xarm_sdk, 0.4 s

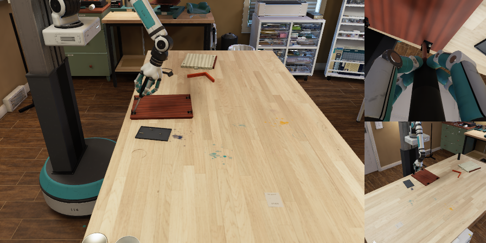R 469 -265 889, -42 -4 -91, -42 -88 23, 26, tips 0 -19 146, 18 -7 145, 14 16 146, -13 19 146, -20 -6 146. Base. Camera 683 -1569 1505, -2 86 -52, 100 2 0
arm.set_servo_cartesian([469.0, -265.0, 889.4, 166.0, 20.5, -30.7])
arm.set_gripper_position(141)
arm.move_thumb(0.0, -19.3, 145.6)
arm.move_index(17.8, -7.0, 145.4)
arm.move_middle(13.7, 16.1, 146.3)
arm.move_ring(-13.1, 18.7, 145.9)
arm.move_little(-20.5, -6.2, 146.0)
base.move(0.0, 0.0, 0.0)

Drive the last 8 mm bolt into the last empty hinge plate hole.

arm.set_servo_cartesian([472.9, -264.9, 899.5, 165.6, 20.7, -30.7])
arm.set_gripper_position(62)
arm.move_thumb(0.0, 6.7, 128.3)
arm.move_index(-16.3, 4.7, 118.2)
arm.move_middle(-10.4, -14.3, 118.1)
arm.move_ring(8.8, -11.7, 118.5)
arm.move_little(15.7, 5.1, 117.6)
base.move(0.1, -0.1, 0.0)
